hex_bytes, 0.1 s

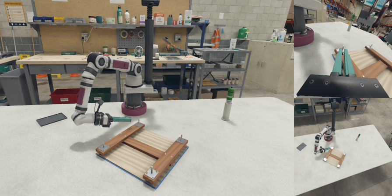R -90 443 824, 91 21 35, 39 -21 -89, 6. Camera 1278, 1 36 93, 100 -2 0

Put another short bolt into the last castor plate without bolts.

8157FC8507C98558A5FF9
